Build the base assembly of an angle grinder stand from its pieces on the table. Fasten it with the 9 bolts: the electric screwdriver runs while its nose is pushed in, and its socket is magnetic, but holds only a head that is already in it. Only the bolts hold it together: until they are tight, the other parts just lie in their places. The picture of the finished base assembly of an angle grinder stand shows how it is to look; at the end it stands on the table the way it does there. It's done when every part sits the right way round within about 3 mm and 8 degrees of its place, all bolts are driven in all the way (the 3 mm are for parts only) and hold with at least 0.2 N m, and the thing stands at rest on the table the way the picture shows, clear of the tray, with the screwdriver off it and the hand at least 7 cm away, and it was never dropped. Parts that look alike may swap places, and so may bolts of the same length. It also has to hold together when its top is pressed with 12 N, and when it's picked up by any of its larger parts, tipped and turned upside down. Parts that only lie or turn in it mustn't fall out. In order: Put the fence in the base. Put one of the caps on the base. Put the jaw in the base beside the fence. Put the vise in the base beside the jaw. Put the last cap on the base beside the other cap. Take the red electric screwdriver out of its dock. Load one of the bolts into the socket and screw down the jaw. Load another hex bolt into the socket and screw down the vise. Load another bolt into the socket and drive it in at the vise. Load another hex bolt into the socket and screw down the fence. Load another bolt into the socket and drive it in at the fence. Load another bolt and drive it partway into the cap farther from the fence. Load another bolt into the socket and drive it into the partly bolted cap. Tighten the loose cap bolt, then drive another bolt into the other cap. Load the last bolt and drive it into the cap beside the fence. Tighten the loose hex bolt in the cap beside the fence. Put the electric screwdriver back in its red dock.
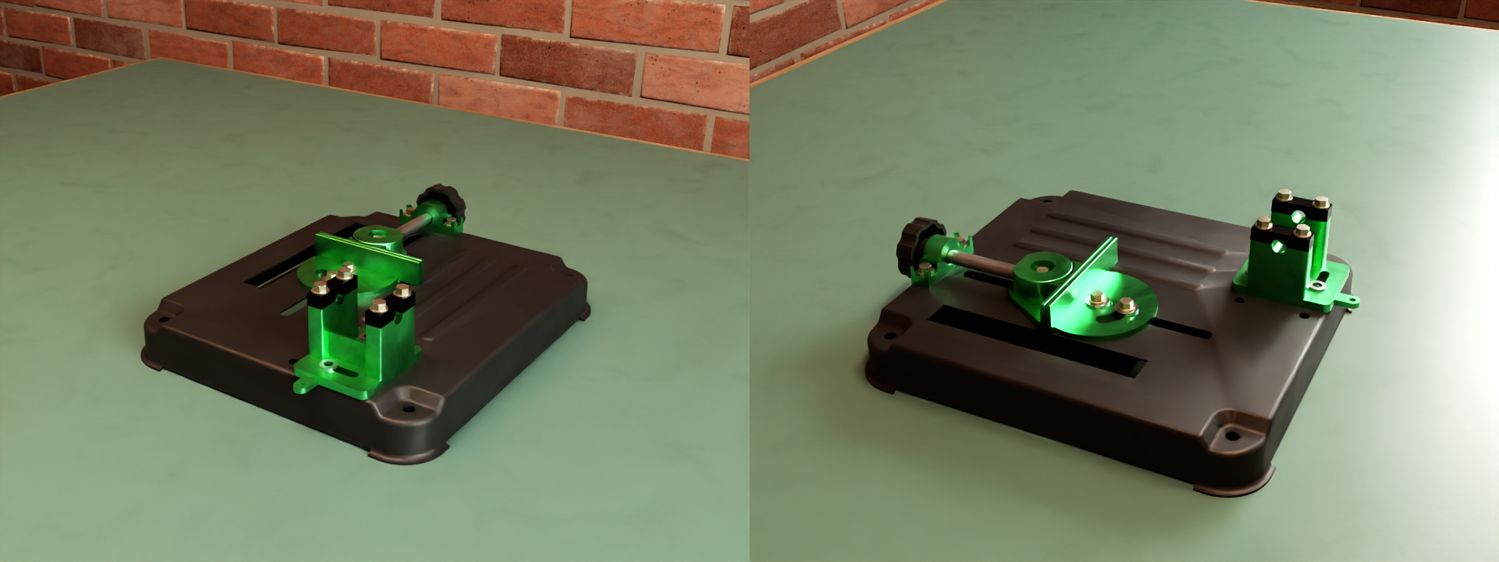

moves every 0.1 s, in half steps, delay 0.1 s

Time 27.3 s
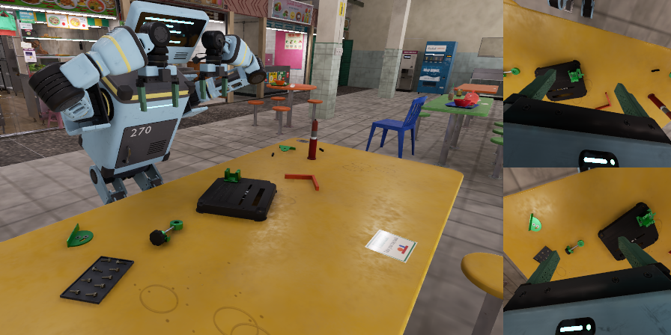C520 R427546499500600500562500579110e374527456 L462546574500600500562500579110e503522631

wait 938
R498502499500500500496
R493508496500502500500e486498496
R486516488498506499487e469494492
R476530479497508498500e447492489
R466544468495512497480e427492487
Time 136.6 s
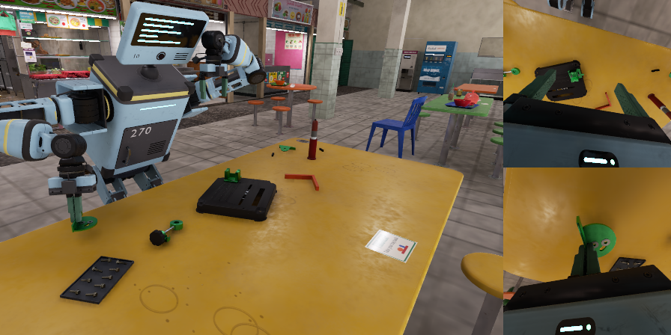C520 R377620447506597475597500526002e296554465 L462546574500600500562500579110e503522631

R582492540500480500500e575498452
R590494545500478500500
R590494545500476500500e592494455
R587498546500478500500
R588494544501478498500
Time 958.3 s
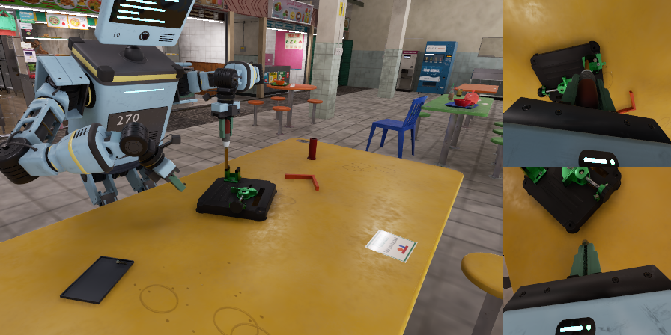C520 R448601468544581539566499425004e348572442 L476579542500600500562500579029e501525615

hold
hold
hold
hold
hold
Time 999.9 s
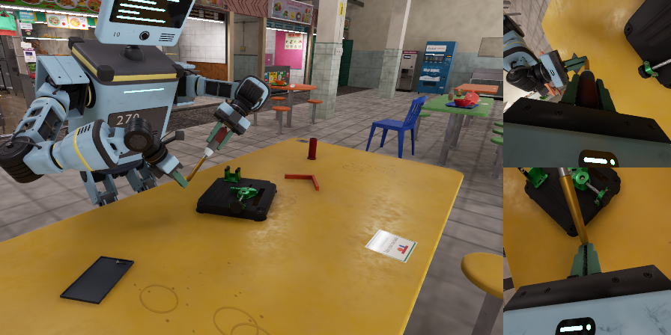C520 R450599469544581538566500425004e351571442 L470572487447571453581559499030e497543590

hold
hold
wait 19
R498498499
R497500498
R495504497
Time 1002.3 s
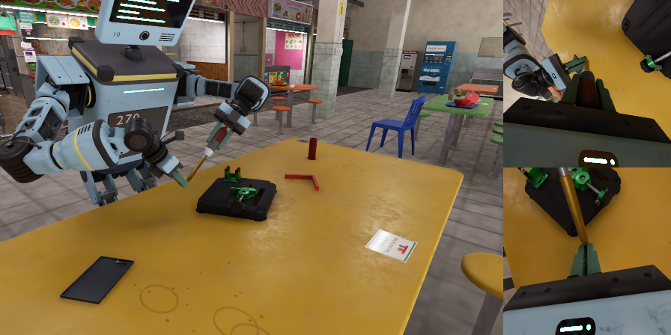C520 R450599469544581539566499425004e351571442 L470572487447571453581558497030e497543589

R496506495
R496508495
R495506497
R497504498
hold
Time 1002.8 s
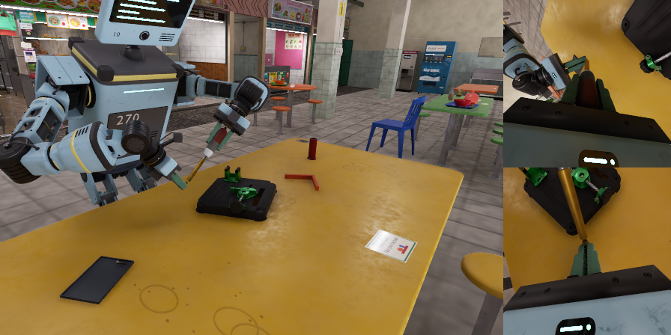C520 R449600468544581539566499425004e349572442 L470572487448571453581558497030e497543589

hold
hold
hold
hold
hold
hold
hold
L500498500
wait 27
R502498501
R503496502
R502496504
R502496504
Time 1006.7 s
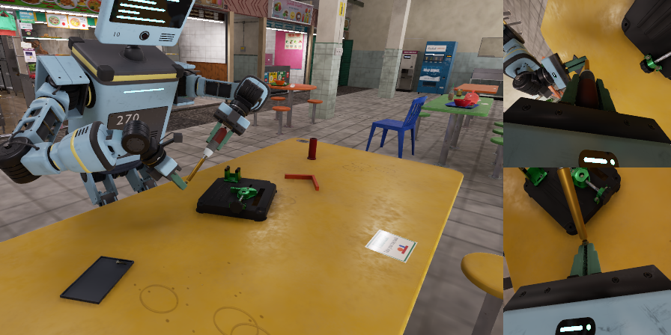C520 R449600468544581539566500425004e350572442 L470572487448571453581558497030e497543589

R503496502
R503496502 L500498500509486511500
R502496501 L500498500525466524500
L500498500533454529500e502482501
R502498501 L500498500535452530500
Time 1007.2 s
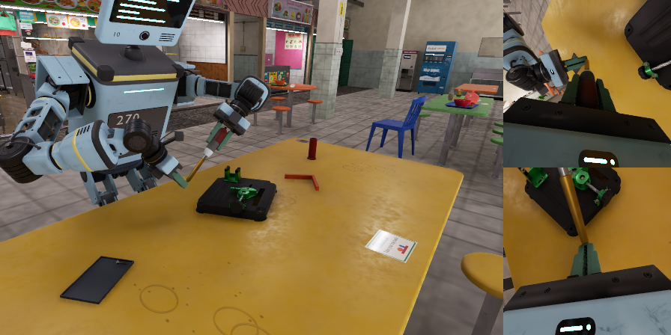C520 R450599469544581539566500425004e351571442 L470572487447571453573566518030e497541590

L500500500535454530500
R499498502 L500500500535454530500
L500498500535452530500
L500498500535452530500e502480501
R502498501 L500500500535452530500
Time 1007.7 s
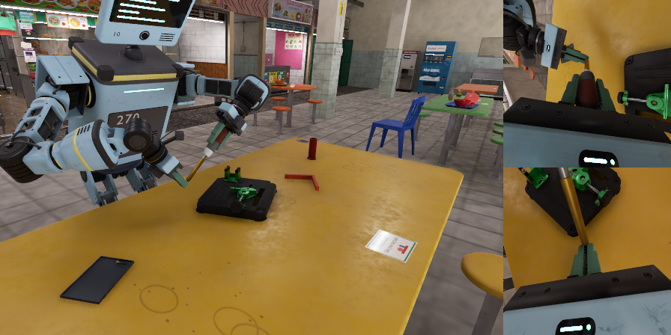C520 R450599469544581539566500425004e351571442 L469572487447571453537569562030e498539590

L500500500536452529500
R502498501 L500500500536452529500
L500498500535454530500
R500498500 L500498500524468521500
hold
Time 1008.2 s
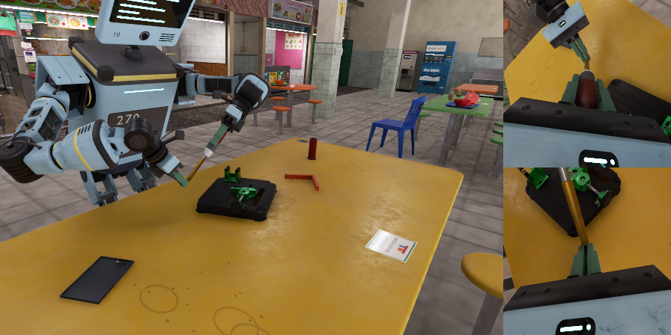C520 R450598469544581539566500425004e351572442 L469572487447571453481544588030e498534590

L500500500502498501500
hold
hold
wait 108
R500500500500500500515
R500500500500500500503
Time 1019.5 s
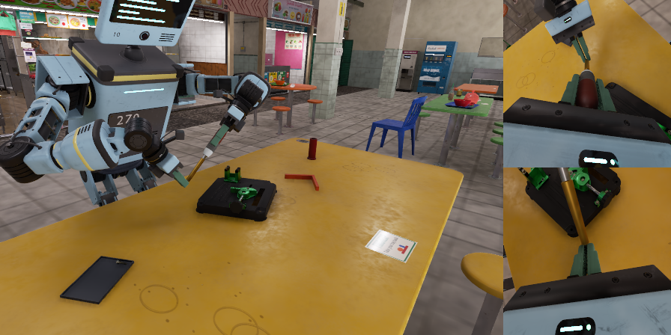C520 R450598469544581539566499425005e351571442 L469572487447570453478542588030e498534590

hold
R500500500500500500497
R500502500
hold
R497500501500500500503
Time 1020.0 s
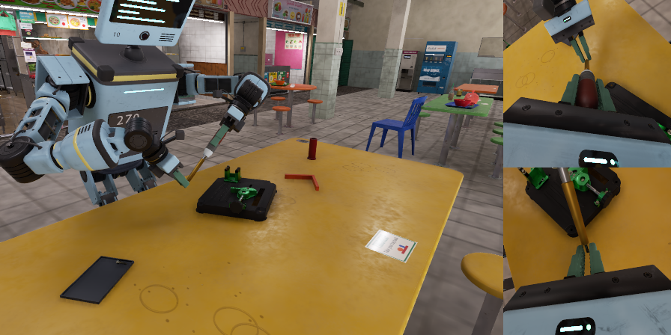C520 R450598469544581539566499425010e351571442 L469572487447571453478542588030e498534590

R497498498
R495494497
R493490493502504501500
R489486488504510505500 L501498503
R483488482510520514500 L502498508501502498500
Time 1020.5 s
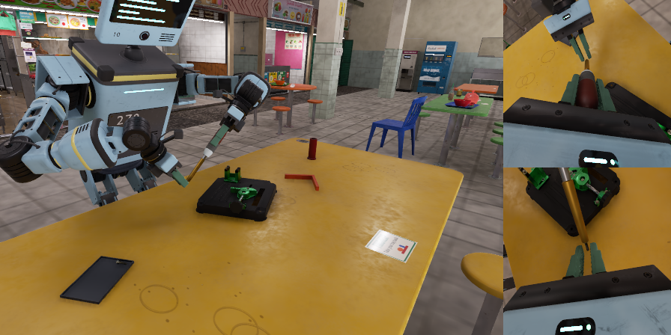C520 R449597468545581538565501424013e350570441 L469572487447571453478542588030e498534590

R481494475516534523500 L505496518503506495500e500484507
R480504465522550529500 L512494537504514486500
R478514461524560535500 L518492555507522478500
R478522461527568539500 L526494577511530469500
R478518461527572539500 L531486590513536463500
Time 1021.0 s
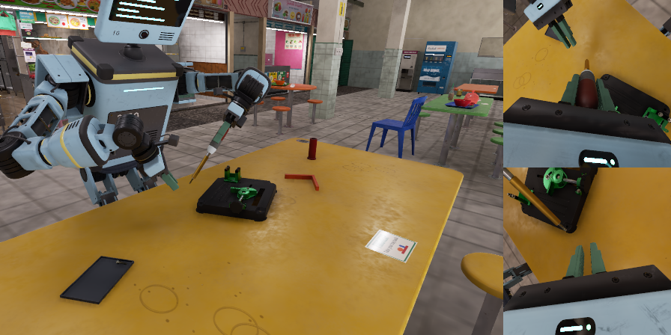C520 R444598459539585536523529407013e347568440 L472571497452580464495539592030e499528595

R476520460527572539500 L533486599515540459500e502450540
R477522458524574540503 L536484598516540458500
R477522458522574539500 L537484596516540458500
R476520460521576538500 L536486594515540459500
R479518460519576537496 L532492586514536464500e497470544
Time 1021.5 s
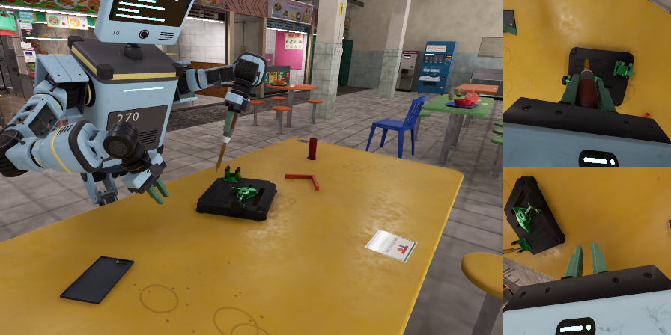C520 R438603449531589532454544423016e346566440 L481568521475596487537522590030e499519605

R479518460518576538500 L528498574513530470500
R479520460516578537500 L521506555510522478500
R481520461513580535500 L513510535504514486500
R479522460513580535500 L505514518503506492500
R479520460511580534500 L501514506
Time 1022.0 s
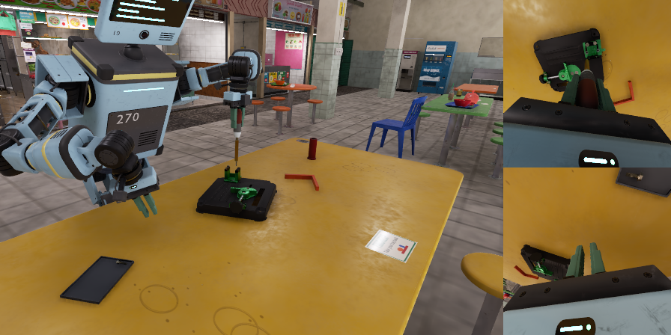C520 R432609437520594528403523494012e346566439 L487569539499600500562500579030e499515615

R481520461509580533500 L500508500
R481520461508580532500 L498504499
R479520460506580530500
R479518460503582531500 L498502499
R479518460502582530500
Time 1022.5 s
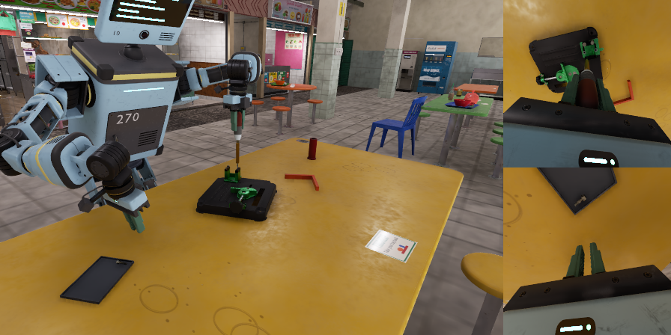C520 R426615426510597524425492565012e348565439 L487571539500600501562500579030e499516615

R479520460500580529500 L500500500
R479524462499576526500
R481526471500568522500
R484526480498550518500
R489524488498534513500
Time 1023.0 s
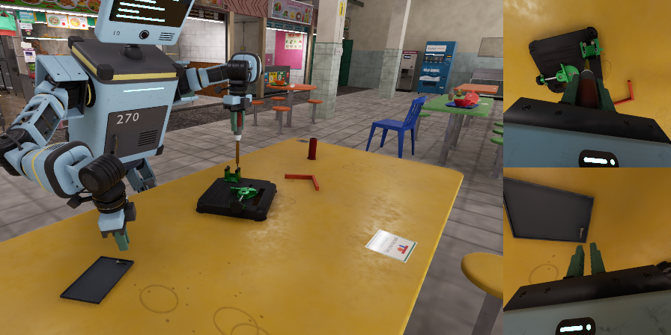C520 R421621416502598520488481597012e351566440 L487571539500600501562500579030e499516615

R496520495498518506500
R500516500499506502500
R499510502500502500500
R500506500
R500504500
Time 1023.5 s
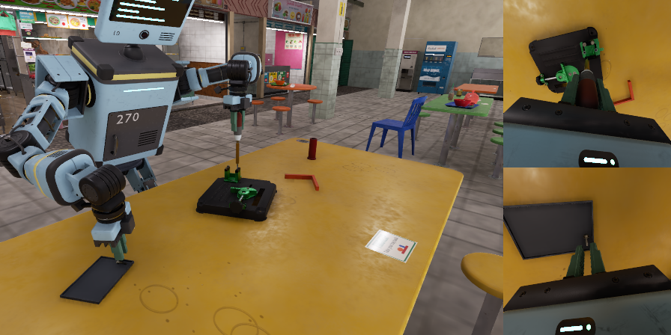C520 R420625415499598519501481598012e352567441 L487571539500600501562500579030e499516615

hold
R502502501
hold
hold
hold
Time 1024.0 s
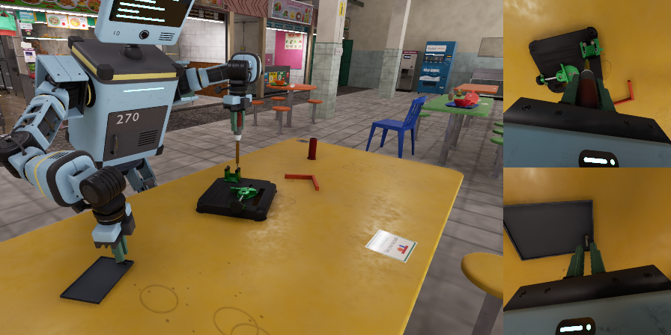C520 R420626415500598519501481598012e352568441 L487571539500600501562500579030e499516615

hold
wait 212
R499504502 L499500502
R499506502 L499502502
R499512502499500497500 L499504502
R499516504 L500506500
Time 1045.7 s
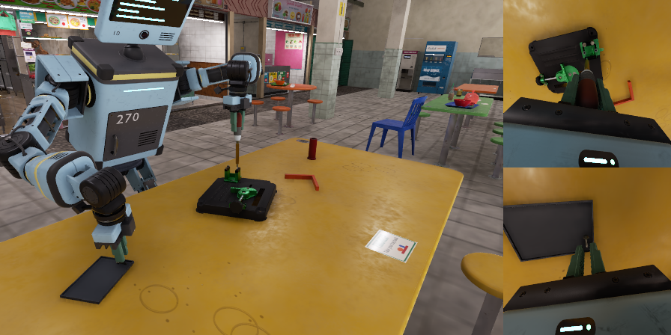C520 R420627416500598519501481598012e351568441 L487572539500600501562500579030e499516615

R499518504 L500506500
R501516503 L500504500
R501514503 L500502500
R501512503 L500502500
R499510502 L500502500
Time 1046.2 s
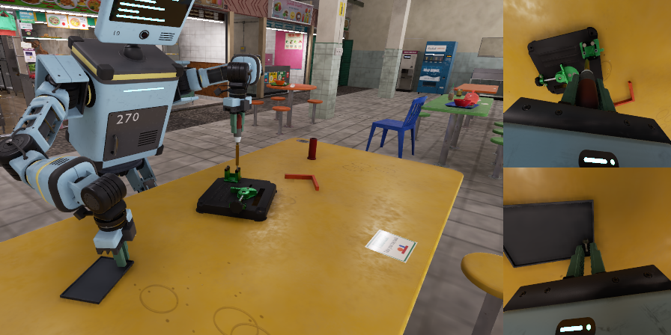C520 R420631416501598519501481598012e351570442 L487573539500600501562500579030e499517615

R499506502 L500504500
R500504500
L500506500
hold
R500502500
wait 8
L498504499
L498502499
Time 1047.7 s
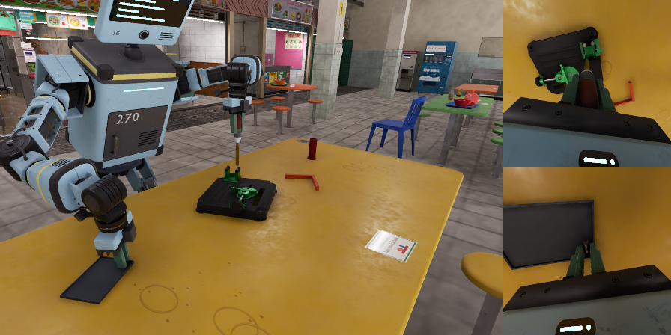C520 R420632417501598519501481598012e351570442 L487573539500600501562499579030e499517615

L500500500
L500496500
hold
L501496498
hold
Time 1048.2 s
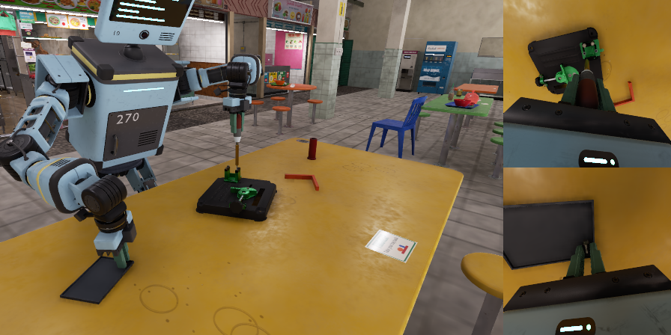C520 R420632417501598519501481598012e351570442 L487573539500600501562500579030e499517615

L500500500
hold
L500502500
L500504500
L500504500
hold
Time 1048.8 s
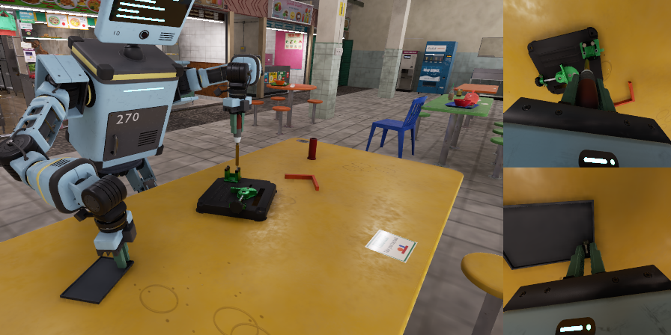C520 R420632417501598519501481598012e351570442 L487574539500600501562500579030e499517615

hold
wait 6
R500502500500500500496
L498500499
R501502503500500500493 L500502500
L500504500
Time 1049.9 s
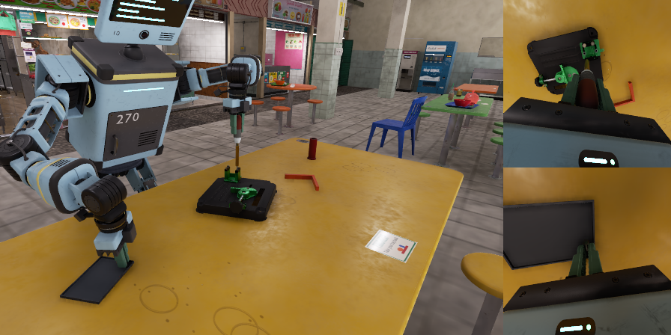C520 R420632416501598518501482598004e351570442 L487574539500600501562500579030e499517615

R500502500 L500506500e500496500
Re499500497 L500508500
L500508500e500500500
R497500501 L501508503
R497494501 L500498500
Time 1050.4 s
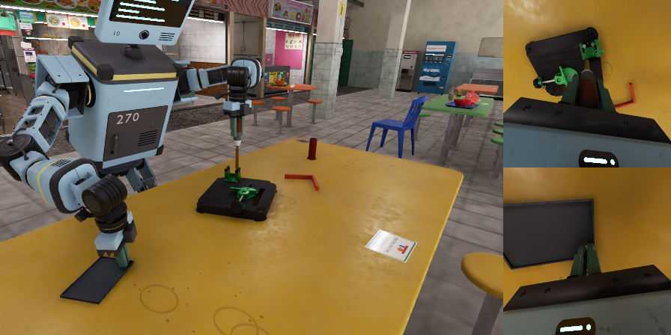C520 R420632417501598518501482598004e351569442 L487576539500600500562500579030e499517615

R497484501 L499508502
R501462498 L500502500
R501460498 L500502500
R500468500
R500482500
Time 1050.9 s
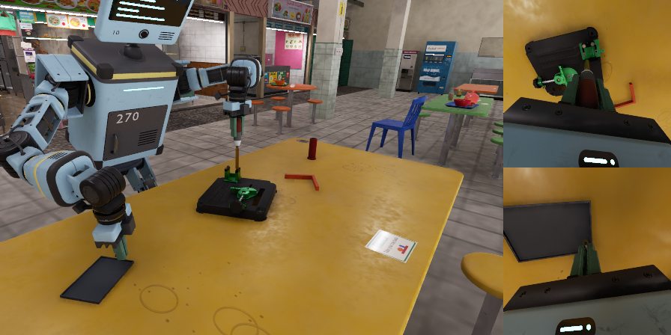C520 R420625417501598518501482598004e350567440 L487577539500600501562500579030e499518615

hold
hold
hold
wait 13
R501498503501494498500 L500504500
R503496507501486496500 L500506500
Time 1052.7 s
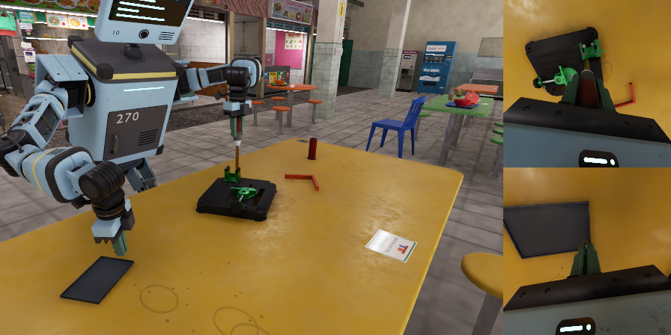C520 R420623417501598519499481598004e350566440 L487577539500600501562499579030e499518615

R508494513501472491500 L500510500
R513492520501456484500 L500512500
R517488528502438479500 L501512498
R520486535501426474500 L501512498
R521486538500420471500
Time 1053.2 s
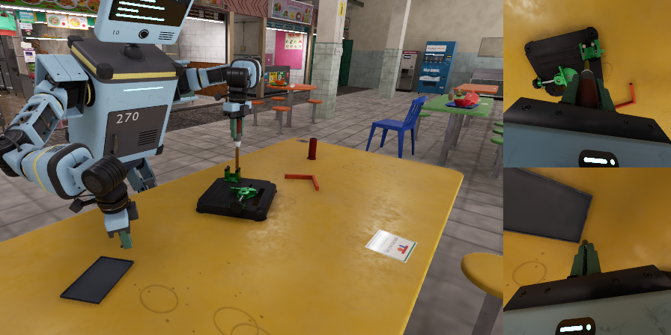C520 R423621423508597521451485586004e348566440 L487578539500600501562499579030e500518615

R521486538498418470500
R523484537494418470500
R524484540492418468500
R524486540492418468500 L500508500
R522486539491418467500
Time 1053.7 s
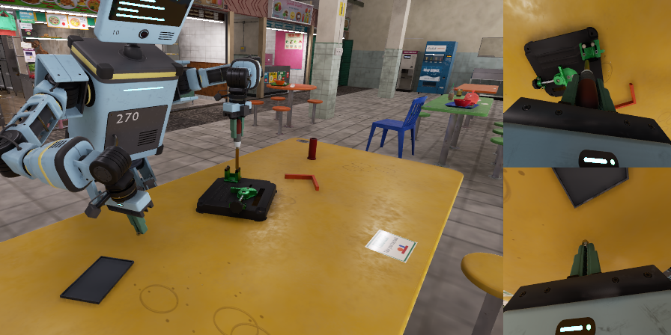C520 R429616434517595526404510525004e345567440 L487578539500600501562499579030e500518615

R522484539490420465500
R522484539487420465500
R522484539486420464500 L500506500
R522484539484422463500 L500502500499502502500
R522484536482424462500 L500500500
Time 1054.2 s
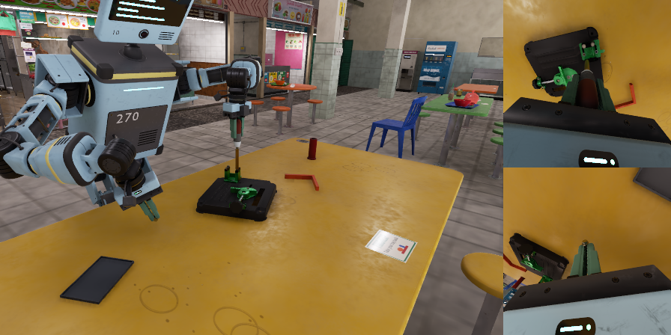C520 R435612445527591531423540450004e344568440 L487578539500600501562499578030e500518615

R522484536479424462500 L500498500
R523484537478424461500
R522484539478424461500
R522482539476424460500
R522482539474426459500
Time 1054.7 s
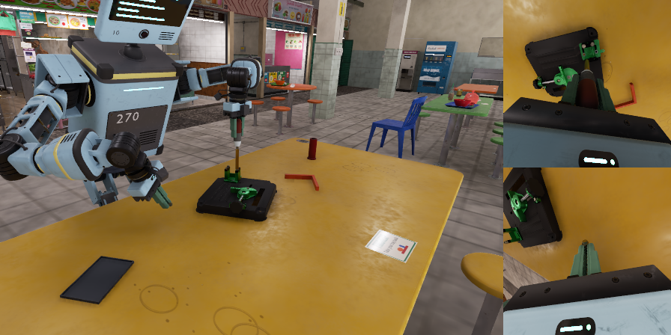C520 R441607455536586535493540409004e345570441 L487577539500600501562500578030e500518615

R519484539473428458500
R518486538473430458500
R517486533475438462500
R514486529478450468500
R512490522484464477500
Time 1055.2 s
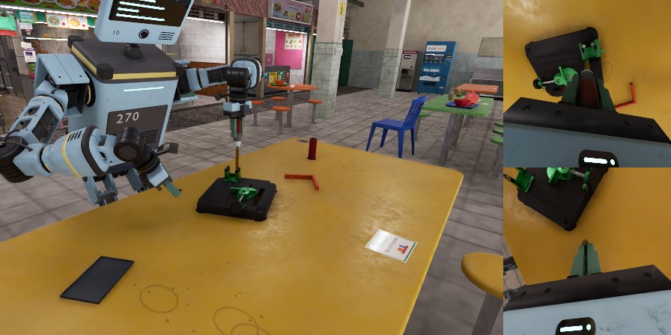C520 R446604464543581539554511417004e346571442 L487577539500600501562500578030e500518615

R508492513490478486500
R506496506496490492500
R503496502
R503498502
R503498502
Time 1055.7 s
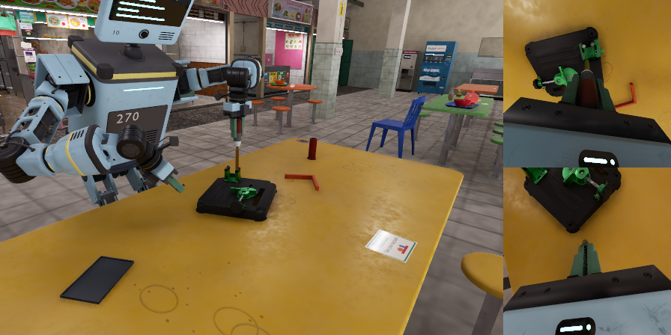C520 R448602467546579540566500425004e347572442 L487577539500600501562500578030e500518615

R502498501
R502496501
hold
R502500501
hold
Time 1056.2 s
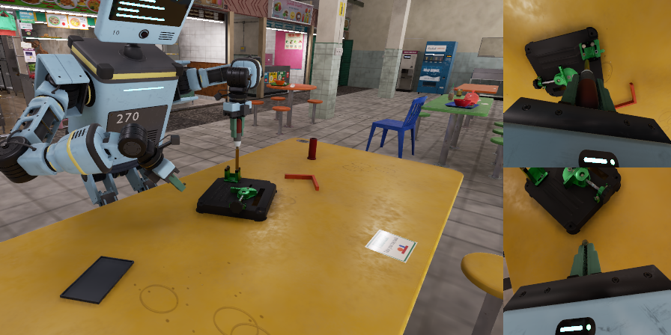C520 R448601468546579540566500425004e347572442 L487577539500600501562500578030e500518615

R500498500
hold
hold
hold
hold
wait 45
